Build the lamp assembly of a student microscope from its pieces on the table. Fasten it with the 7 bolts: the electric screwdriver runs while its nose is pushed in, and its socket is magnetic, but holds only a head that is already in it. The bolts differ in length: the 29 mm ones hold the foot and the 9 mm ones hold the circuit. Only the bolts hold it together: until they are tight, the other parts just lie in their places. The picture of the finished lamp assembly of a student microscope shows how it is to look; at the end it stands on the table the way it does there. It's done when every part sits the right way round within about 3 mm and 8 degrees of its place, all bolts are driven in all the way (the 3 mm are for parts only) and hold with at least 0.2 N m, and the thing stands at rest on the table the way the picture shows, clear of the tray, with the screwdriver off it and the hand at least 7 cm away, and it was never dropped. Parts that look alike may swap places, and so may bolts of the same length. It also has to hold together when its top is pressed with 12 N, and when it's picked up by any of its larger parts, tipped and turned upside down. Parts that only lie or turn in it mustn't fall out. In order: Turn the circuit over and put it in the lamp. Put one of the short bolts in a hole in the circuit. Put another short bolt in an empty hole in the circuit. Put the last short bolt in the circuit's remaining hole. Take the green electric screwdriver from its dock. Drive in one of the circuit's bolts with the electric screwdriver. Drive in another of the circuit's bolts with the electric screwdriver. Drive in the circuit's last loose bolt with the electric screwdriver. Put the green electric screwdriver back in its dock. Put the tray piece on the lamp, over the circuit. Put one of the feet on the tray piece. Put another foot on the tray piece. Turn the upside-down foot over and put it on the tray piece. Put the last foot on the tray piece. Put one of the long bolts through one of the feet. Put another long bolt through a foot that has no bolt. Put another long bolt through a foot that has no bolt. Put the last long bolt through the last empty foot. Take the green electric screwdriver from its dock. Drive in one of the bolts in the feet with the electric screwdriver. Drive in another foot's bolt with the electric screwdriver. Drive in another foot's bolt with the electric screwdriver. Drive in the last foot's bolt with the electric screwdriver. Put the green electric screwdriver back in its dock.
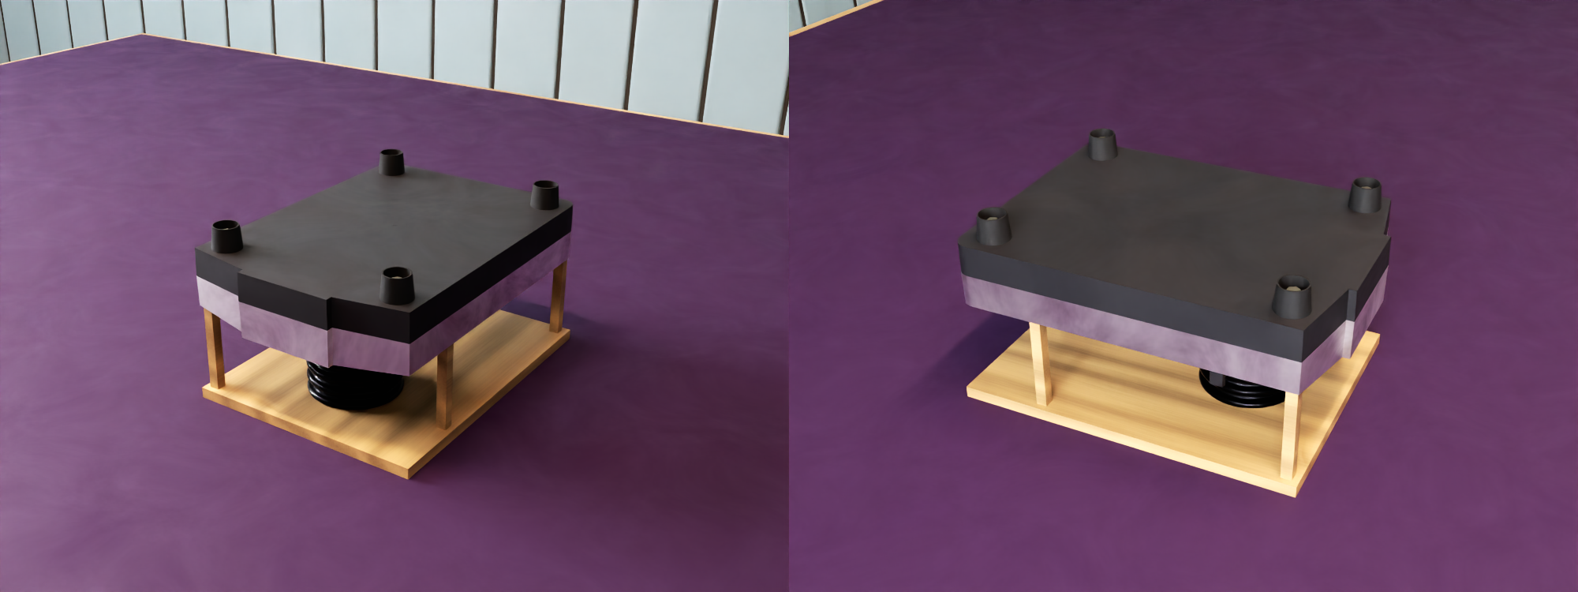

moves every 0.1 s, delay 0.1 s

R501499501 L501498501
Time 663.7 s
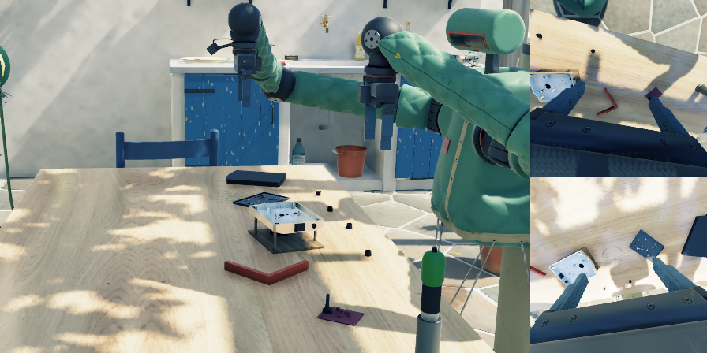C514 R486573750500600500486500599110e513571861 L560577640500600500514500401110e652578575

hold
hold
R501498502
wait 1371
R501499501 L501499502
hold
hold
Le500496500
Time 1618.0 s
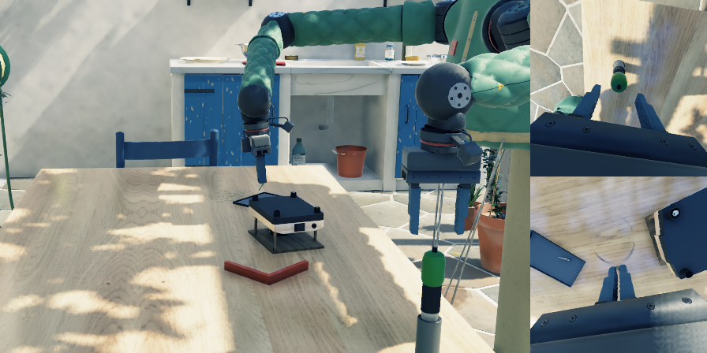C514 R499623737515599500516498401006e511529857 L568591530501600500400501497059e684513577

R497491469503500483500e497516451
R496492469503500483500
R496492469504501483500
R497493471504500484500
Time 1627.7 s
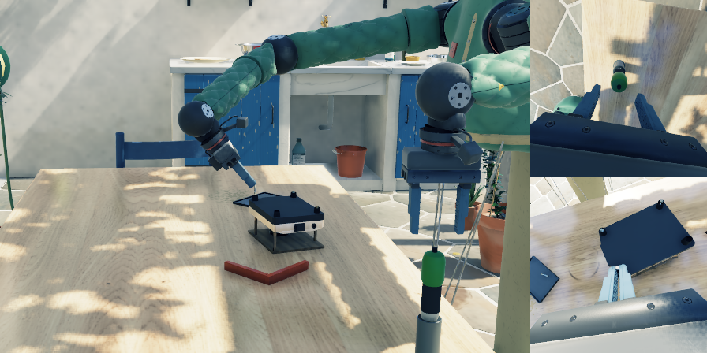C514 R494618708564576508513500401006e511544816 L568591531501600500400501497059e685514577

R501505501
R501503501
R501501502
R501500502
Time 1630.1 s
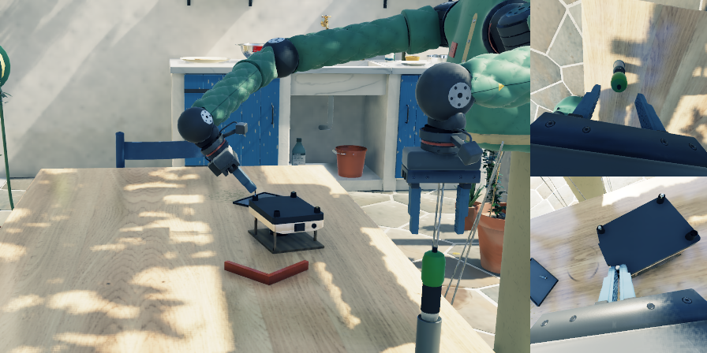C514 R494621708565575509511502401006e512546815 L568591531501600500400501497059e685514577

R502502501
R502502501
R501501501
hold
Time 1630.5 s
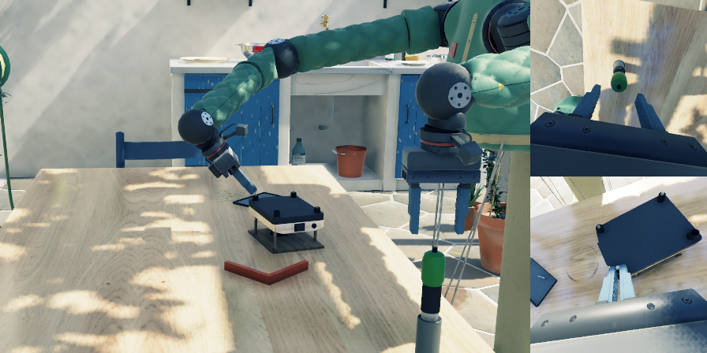C514 R494622708565576509511502401006e512547815 L568591531501600500400501497059e685514577

hold
hold
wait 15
R501499501
R501500501
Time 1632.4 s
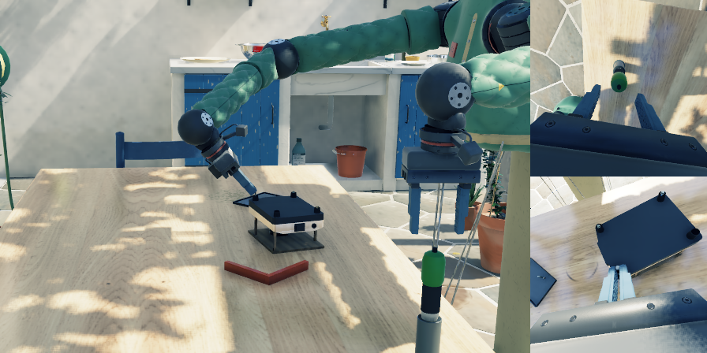C514 R494622708565576509511502401006e512547815 L568591531501600500400501497059e685514577

hold
R501500501
R502500501
R502500502e502501488
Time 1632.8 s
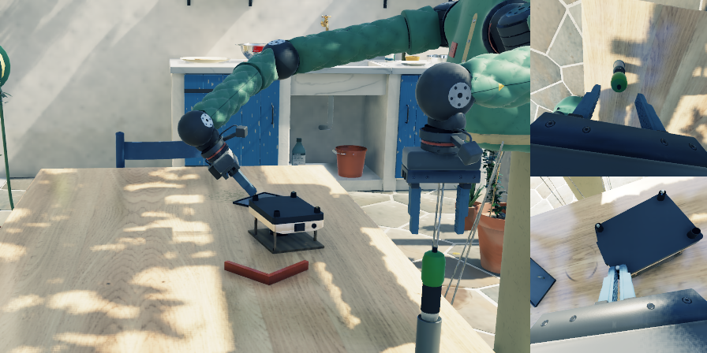C514 R494623708565575509511502401006e512547814 L568591531501600500400501497059e685514577

hold
R501499501500500500514
R501499501500500500507
hold
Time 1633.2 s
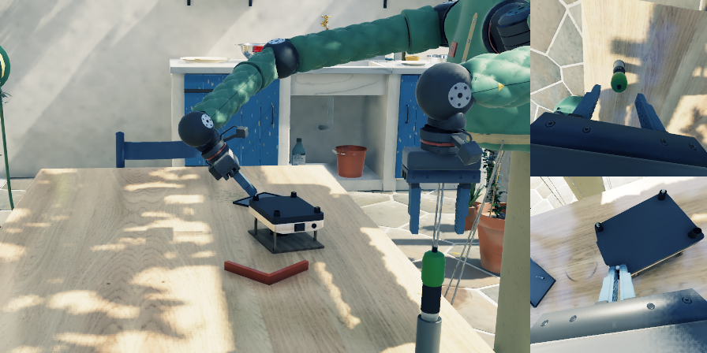C514 R494624708565575509511502401016e512547814 L568591531501600500400501497059e685514577

hold
hold
hold
hold
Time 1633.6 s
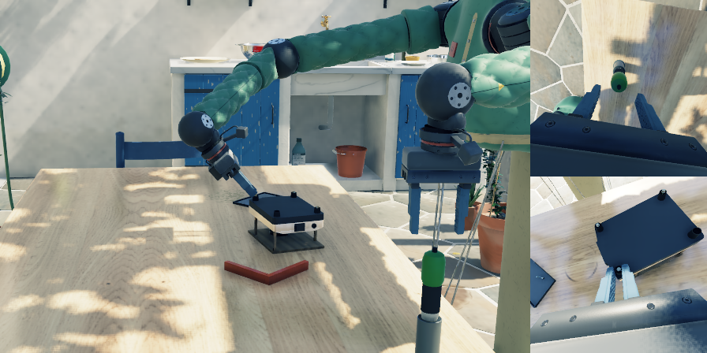C514 R494624708565575509511502401013e512547814 L568591531501600500400501497059e685514577

R500498501
R500496501
R499491501
R498487501
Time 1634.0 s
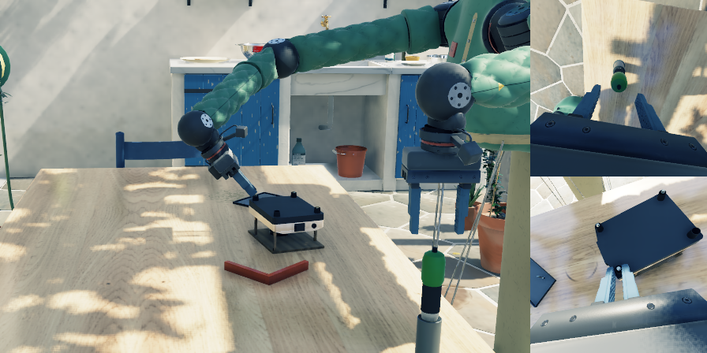C514 R494623708565575509511502401013e512547814 L568591531501600500400501497059e685514577

R498485501
R497483501
R498485501
R499490501
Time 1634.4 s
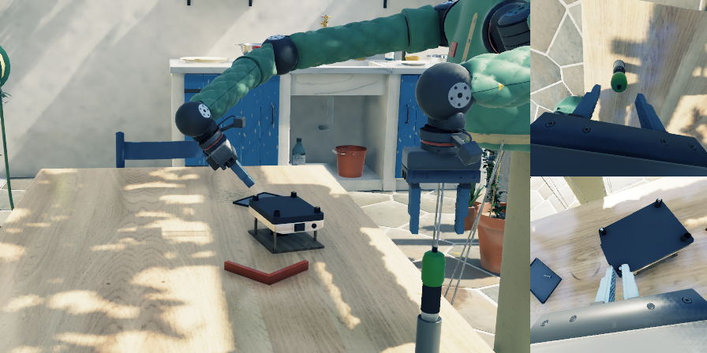C514 R492616708565575509511502401013e512544815 L568591531501600500400501497059e685514577

R500495501
hold
R501498501
hold
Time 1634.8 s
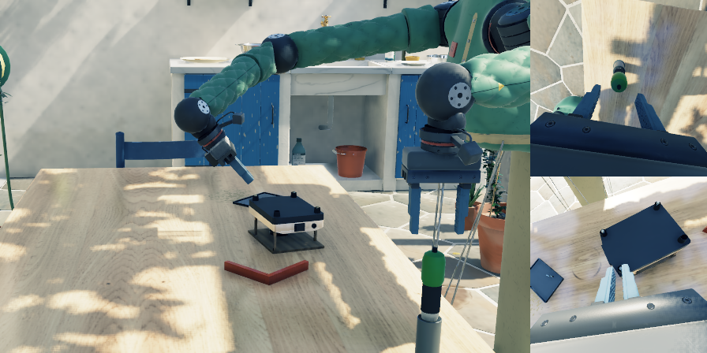C514 R492615708565575509511502401013e511543815 L568591531501600500400501497059e685514577

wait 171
R501498505500501502500e501498494
R502497510500502503500
R502494518500502505500
R503494526501503508525
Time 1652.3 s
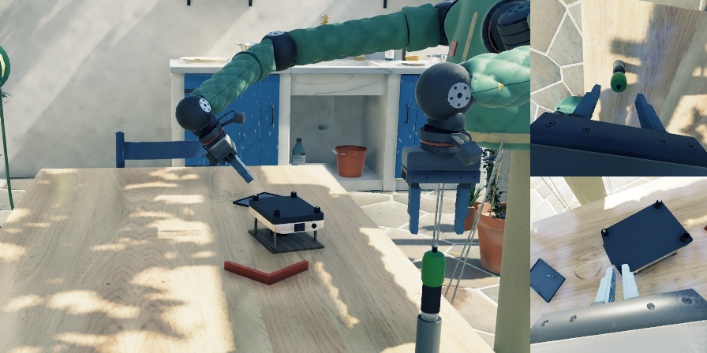C514 R492615710563577508509502400013e511541818 L568591530501600500400501497059e685513577

R503494534501505510500e495485533
R503497538501506511500
R503500541501506512500
R503503540501505512500e500488536
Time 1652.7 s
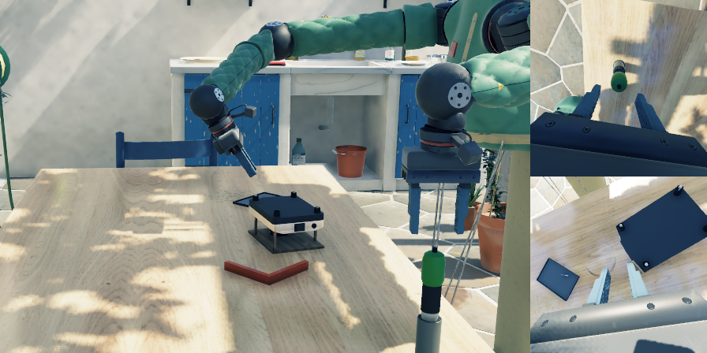C514 R494613723552585506502505400038e509534836 L568591531501600500400501497059e685514577

R503507541502505512500 Le489503498
R503509541501506512500
R503511541500506512500
R504515542500506512500
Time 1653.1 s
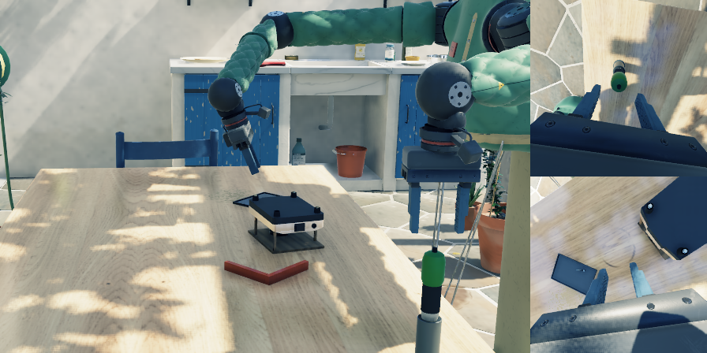C514 R495616741536593504493507401038e511527855 L568590530501600500400501497059e685513577

R504515541500507512500e507497534
R503517539499507512500 Le491506498
R503521540499506512500
R502522539499506511500
